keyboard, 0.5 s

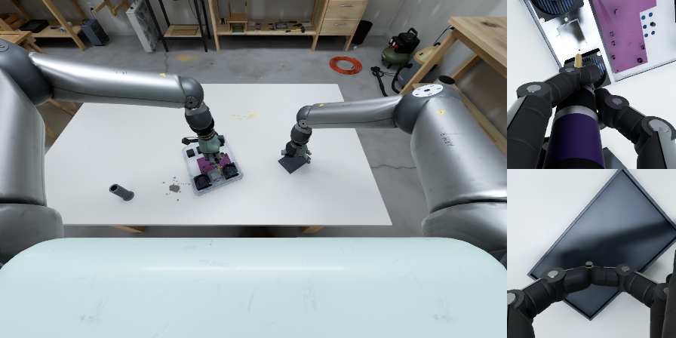R 199 712 477, 9 98 19, 99 -6 -11, 0, tips 0 -9 129, 23 84 143, 0 5 130, -23 79 145. L -155 588 398, 3 100 7, 0 -7 100, 24, tips 0 8 144, 23 -2 147, 0 -33 146, -23 10 140. Base. Head 0 60. Camera 750, 0 87 49, 100 0 0

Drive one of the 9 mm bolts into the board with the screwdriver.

R> a1 r24 s5 e8 j2 L> d2 f18 w1 x15
